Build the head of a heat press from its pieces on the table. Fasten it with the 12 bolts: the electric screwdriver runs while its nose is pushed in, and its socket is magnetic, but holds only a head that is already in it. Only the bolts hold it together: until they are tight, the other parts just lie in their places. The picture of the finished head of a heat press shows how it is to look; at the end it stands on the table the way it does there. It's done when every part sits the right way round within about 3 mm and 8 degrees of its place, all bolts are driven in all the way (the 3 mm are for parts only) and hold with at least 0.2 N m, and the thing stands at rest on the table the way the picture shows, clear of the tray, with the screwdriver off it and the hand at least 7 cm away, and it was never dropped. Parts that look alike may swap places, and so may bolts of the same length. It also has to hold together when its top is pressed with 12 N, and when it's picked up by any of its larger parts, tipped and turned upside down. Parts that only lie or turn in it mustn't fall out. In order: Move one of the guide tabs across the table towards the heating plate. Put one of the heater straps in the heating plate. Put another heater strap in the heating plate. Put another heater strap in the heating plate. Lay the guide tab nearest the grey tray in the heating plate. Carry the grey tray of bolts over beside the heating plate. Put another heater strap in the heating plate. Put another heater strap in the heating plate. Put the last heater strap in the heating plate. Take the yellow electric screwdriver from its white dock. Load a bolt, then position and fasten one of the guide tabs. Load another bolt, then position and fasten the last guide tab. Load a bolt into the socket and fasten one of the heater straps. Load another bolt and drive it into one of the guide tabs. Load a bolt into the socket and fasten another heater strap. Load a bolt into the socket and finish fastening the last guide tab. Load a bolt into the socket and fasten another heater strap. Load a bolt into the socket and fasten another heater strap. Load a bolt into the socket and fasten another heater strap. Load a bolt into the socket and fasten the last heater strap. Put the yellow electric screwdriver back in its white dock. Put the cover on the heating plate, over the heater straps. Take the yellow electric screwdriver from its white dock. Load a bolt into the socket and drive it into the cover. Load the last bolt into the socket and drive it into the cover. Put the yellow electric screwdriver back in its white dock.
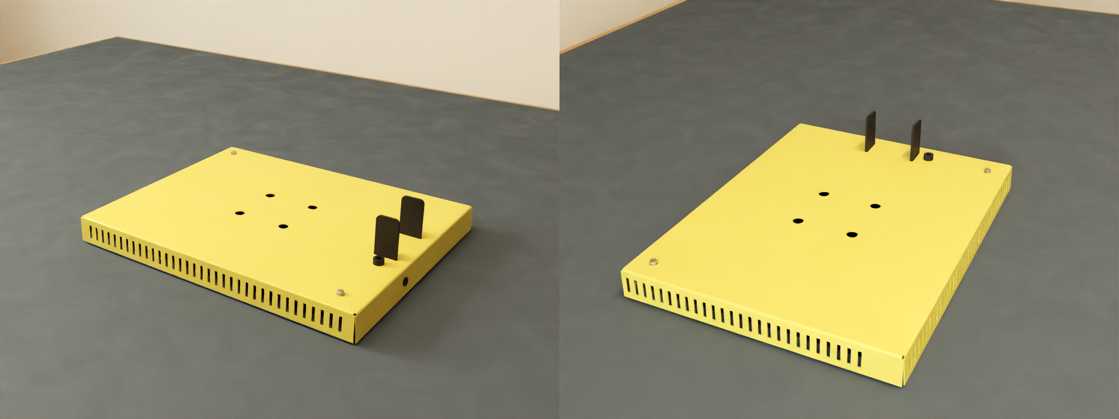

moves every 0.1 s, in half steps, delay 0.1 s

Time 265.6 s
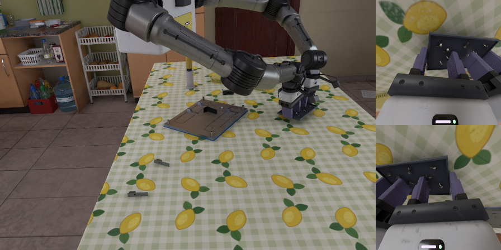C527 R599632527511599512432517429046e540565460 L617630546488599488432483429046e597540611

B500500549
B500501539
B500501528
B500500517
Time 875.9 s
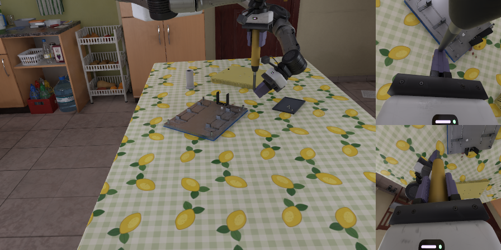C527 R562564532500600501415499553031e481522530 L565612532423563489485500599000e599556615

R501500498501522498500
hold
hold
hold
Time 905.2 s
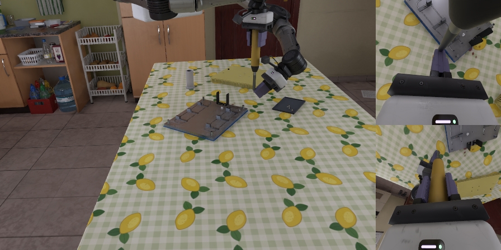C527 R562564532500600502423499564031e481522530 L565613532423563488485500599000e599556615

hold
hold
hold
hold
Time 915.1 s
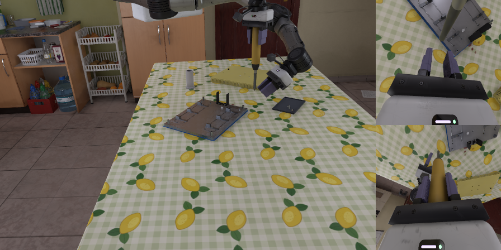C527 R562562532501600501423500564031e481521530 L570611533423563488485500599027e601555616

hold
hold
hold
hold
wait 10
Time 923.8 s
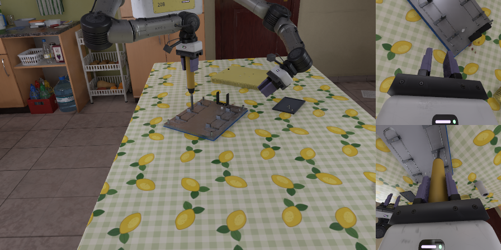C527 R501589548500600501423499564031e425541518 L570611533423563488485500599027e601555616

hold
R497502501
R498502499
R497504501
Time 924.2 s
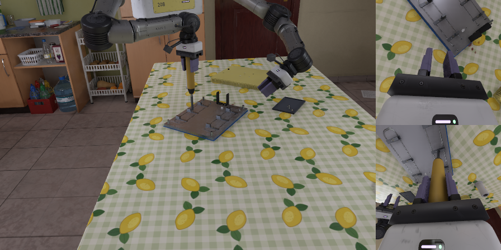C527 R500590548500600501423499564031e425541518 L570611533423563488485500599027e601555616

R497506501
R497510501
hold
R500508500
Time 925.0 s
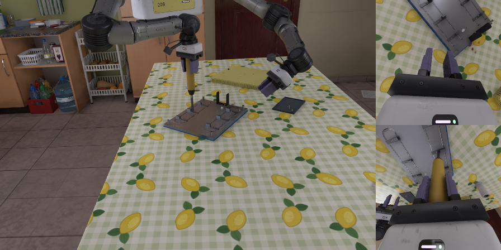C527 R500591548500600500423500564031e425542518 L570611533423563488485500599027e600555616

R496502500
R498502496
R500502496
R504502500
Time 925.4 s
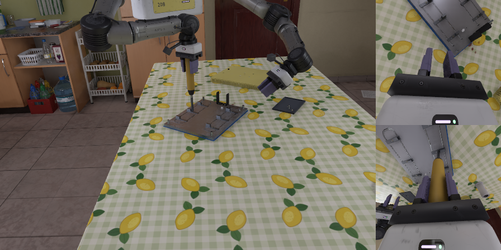C527 R500591548501600501423500564031e424542518 L570611533423563488485500599027e601555616

R502504504
R500504504
R498506503
R499506502
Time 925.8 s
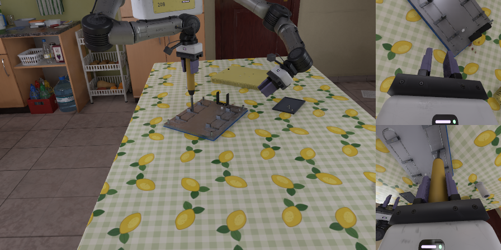C527 R500591548500600500423500564031e425542518 L570611533423563488485500599027e601555616

R500506500
hold
hold
hold
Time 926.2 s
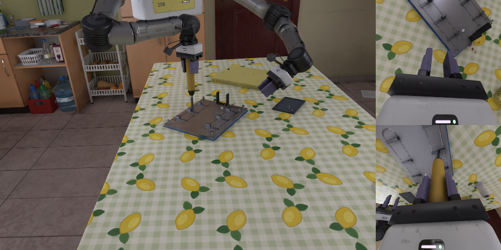C527 R500591548500600501423500564031e425542518 L570611533423563488485500599027e601555616

hold
hold
hold
hold
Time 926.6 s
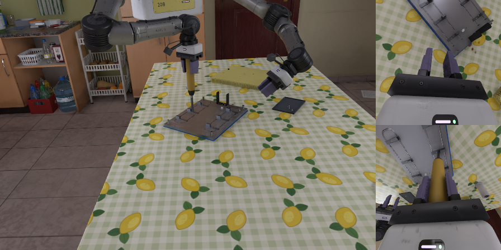C527 R500592548500600501423500564031e425542518 L570611533423563488485500599027e601555616

hold
hold
hold
hold
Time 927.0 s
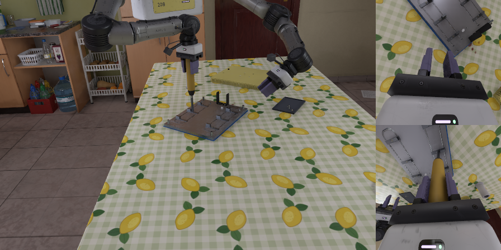C527 R500592548500600501423500564031e425542518 L570611533423563488485500599027e601555616

hold
hold
hold
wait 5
R499506502
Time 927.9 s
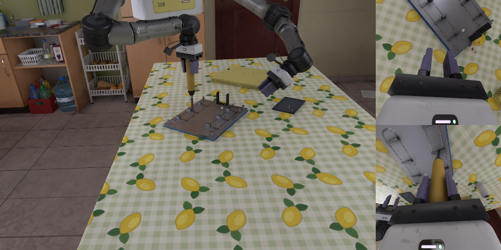C527 R500592548500600501423500564031e425542518 L570611533423563488485500599027e601555616

R499508502
R499508502
R499508502
R499508502
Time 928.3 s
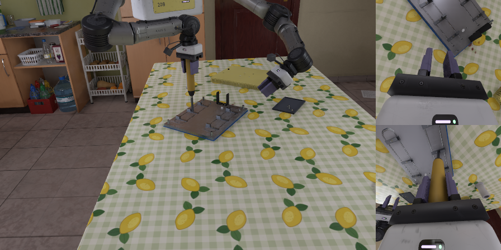C527 R500592548500600500423500564031e425542518 L570611533423563488485500599027e601555616

hold
R499508502
hold
R499508502
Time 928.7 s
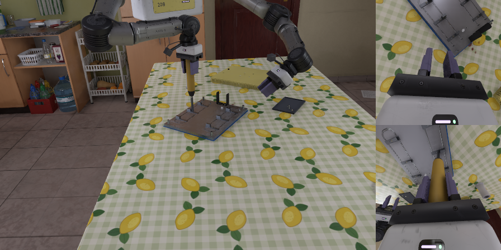C527 R500592548500600500423500564031e425543518 L570611533423563488485500599027e601555616

R497508501
hold
R499508502
R499508502
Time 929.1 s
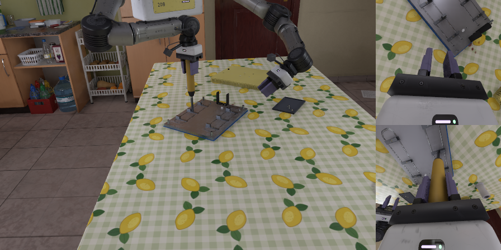C527 R500592548500600501423500564031e425543519 L570611533423563488485500599027e601555616

hold
R499508502
hold
R499510502
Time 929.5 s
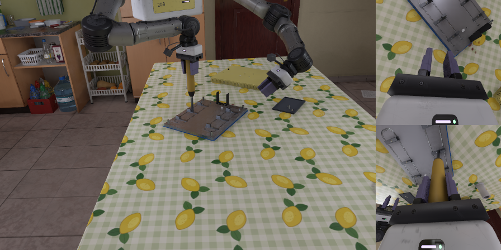C527 R500593548500600501423500564031e425543519 L570611533423563488485500599027e601555616

hold
hold
hold
hold
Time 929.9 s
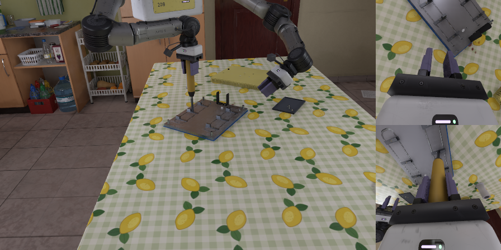C527 R500593548500600501423500564031e425543519 L570611533423563488485500599027e601555616

hold
hold
hold
hold
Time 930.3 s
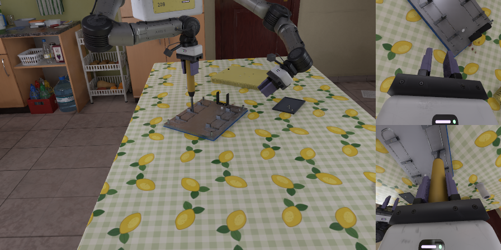C527 R500593548500600501423500564031e425543519 L570611533423563488485500599027e601555616

hold
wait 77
L500500500500500500473
R499504502 L507502504500500496500
R499496502 L514508511503500488500
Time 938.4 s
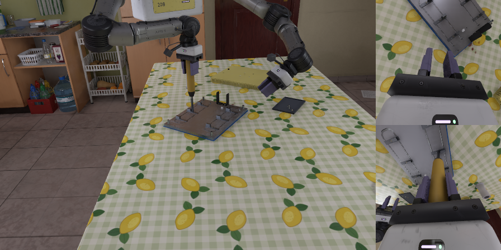C527 R500593548500600501423500564031e425543519 L570611533424564488485500599027e600555616

R499482502 L534518521506500475500
R500470500 L552526529508500463500
R499462497 L572534539510498448500
R497466493 L589540547512498435500e539454524
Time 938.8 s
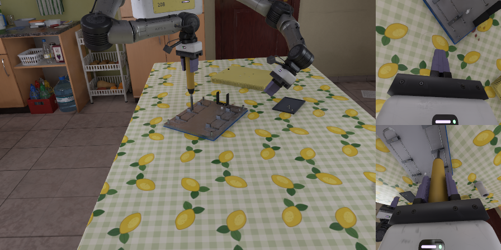C527 R500589548500600501423499564031e425541518 L579615538438578492484498599000e604552618

R489472484500504500500e486476492 L599544553512498426500
R481474470500506500500 L601544557513496424500
R469468451500508500500 L591538550511496432500
R460464438500510500500 L579536543510498441500
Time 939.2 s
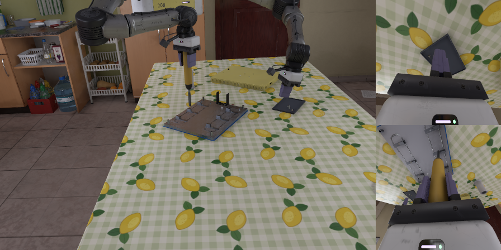C527 R497583544500600501425499566031e422537516 L599624549486599499481499598000e611543623

R452460429500512500500 L559536533507498453500
R446456423499514502500 L539538524506498466500
R442452418499514502500 L522532513504500481500
R444452419500514500500 L509520505
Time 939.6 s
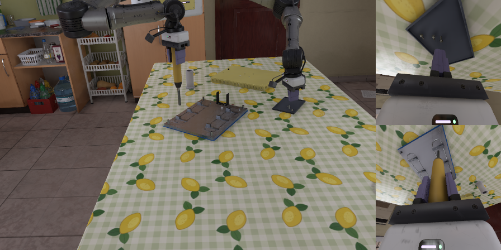C527 R487574529500600501432499573031e409530517 L611631555516599504480500598000e612542623

R445452420500514500500 L502510501
R449454422500514500500
R454460433498512499500
R462468447498510499500
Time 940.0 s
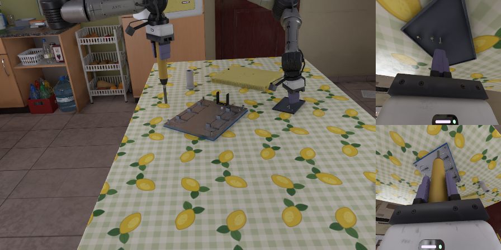C527 R476565512500600502439499579031e396524519 L611633556517598504480500598000e611544623

R475478464499506502500
R487486476499504502500
R494492487
Re497490501
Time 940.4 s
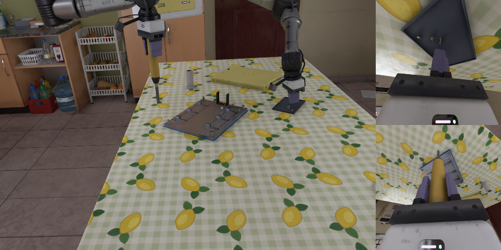C527 R471561505500600501443499582031e392521521 L611633555517598504480500598000e611544623

hold
hold
hold
hold
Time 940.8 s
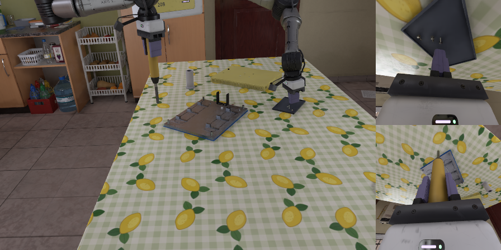C527 R471561505500600501443499582031e392520521 L611633555517598504480500598000e610544623

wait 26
L500506500
L501512498
L500514500
L500510500
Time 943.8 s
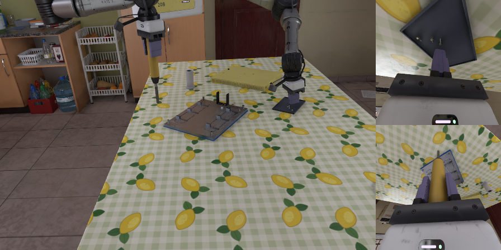C527 R471561505500600501443499582031e392520521 L611634555517598504480500598000e610544622

L501508498
L501506498
L497504498
L494500499
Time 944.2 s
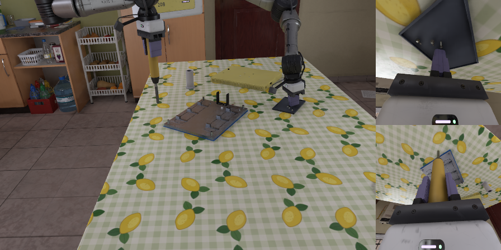C527 R471561505500600501443499582031e392520521 L611636555517598504480500598000e609545622

L489500498
L488500497
L488500497
L488500497
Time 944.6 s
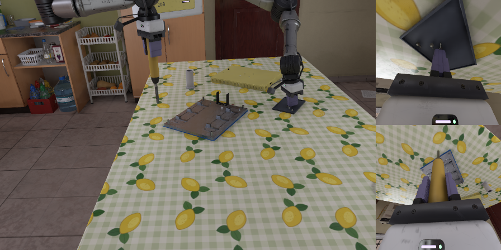C527 R471561505500600501443499582031e392520521 L609636555517598504480500598000e609546621

L488500497
L486502496
L486502496
L486500496
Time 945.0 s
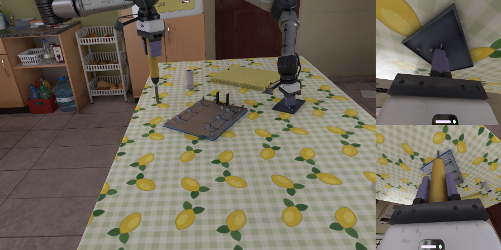C527 R471561505500600501443499582031e392520521 L607636555517598504480500598000e608546621

L490498497
L492498498
L498496499
L502492501500500500540
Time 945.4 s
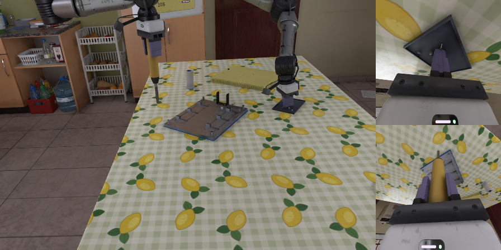C527 R471561505500600501443499582031e392520521 L604636554517598504480500598000e608546620

L502484501
L498478499e509482501
L498474499
L498472499
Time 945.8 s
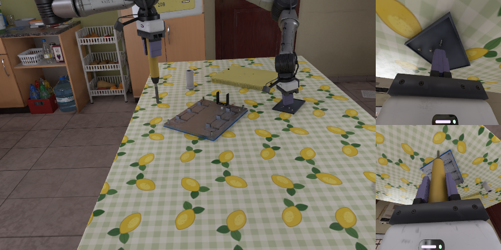C527 R471561505500600501443499582031e392520521 L604633554517598504480500598000e609544621

L499474502
L500478500
L501480498
L501486498
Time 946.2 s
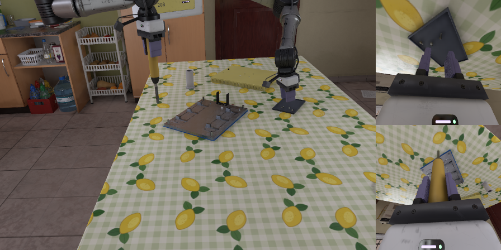C527 R471561505500600501443499582031e392520521 L604628554517598504480500598037e611541622

L500492500
hold
hold
hold
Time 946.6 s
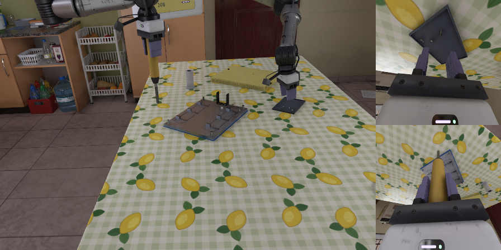C527 R471561505500600501443499582031e392520521 L604626554517598504480500598040e612540622

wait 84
L503500499500496500484
L507502497500490500500
L512506496500480500500
L519512493500468500500
L520520494500466500500
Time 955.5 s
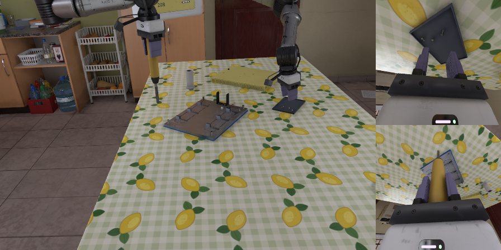C527 R471561505500600501443499582031e392520521 L605626554517598505475500597040e611541622

L518526494501472498500
L512524496498482499500
L505516496500492500500
L503508499500498500500
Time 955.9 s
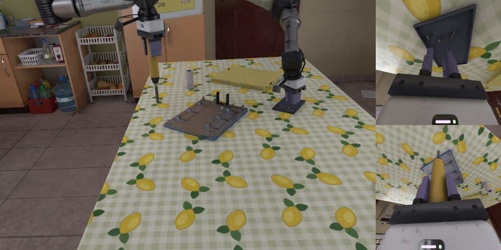C527 R471561505500600501443499582031e392520521 L609631553516598509454500589024e609544619

L501502498
hold
hold
hold
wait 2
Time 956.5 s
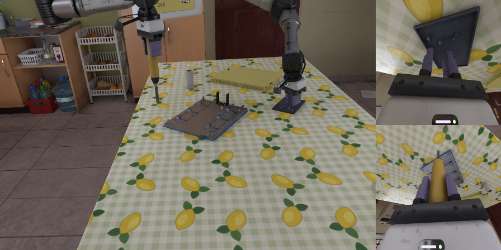C527 R471561505500600501443499582031e392520521 L609632553516598509453500588024e608545619

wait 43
L500502500500500500484
L500504500
L500506500500502500500
L498508499500504500500
L499508497
